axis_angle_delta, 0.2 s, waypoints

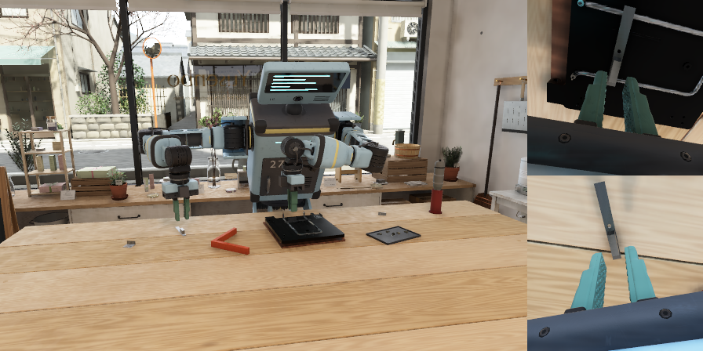R 411 -455 820, 0 0 -100, -37 93 0, 22. L 443 -76 841, 0 1 -100, 99 10 0, 19. Base. Camera 1575 -345 1201, -97 14 -21, 15 99 -1

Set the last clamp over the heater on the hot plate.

right position: 0.1 -0.1 -1.0; rotation: 0.00 0.00 -1.00 0.5
